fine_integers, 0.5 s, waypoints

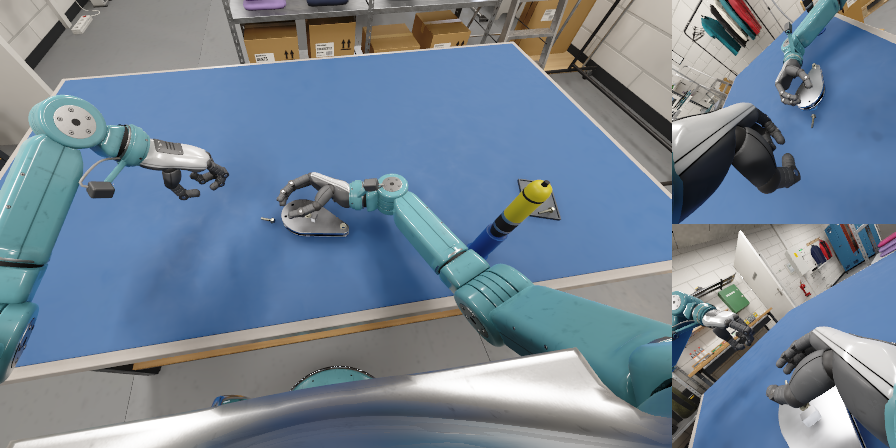R 508 44 824, -41 90 -16, 91 41 0, 30, tips 15 24 124, 21 69 126, 4 69 126. L 536 203 863, 0 0 -100, -35 93 0, 9, tips 17 -30 107, 18 -64 108, 7 -44 74. Base. Head -8 58. Camera 157 -10 1296, 52 -7 -85, -14 -99 0
50840,4363,82352,-9796,-15222,-8291,2983,1506,2431,12417,2134,6922,12561,420,6906,12554,53609,20296,86280,5665,-30879,36,929,1708,-2955,10680,1759,-6401,10769,668,-4367,7438,0,0,0,-1407,10135

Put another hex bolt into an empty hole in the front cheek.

51104,3550,84131,-9786,-15222,-8296,3019,1522,2381,12423,2131,6931,12560,424,6933,12576,53611,20288,86284,5669,-30882,32,917,1709,-3002,10592,1744,-6409,10809,662,-4372,7365,0,-1,0,-1403,10133
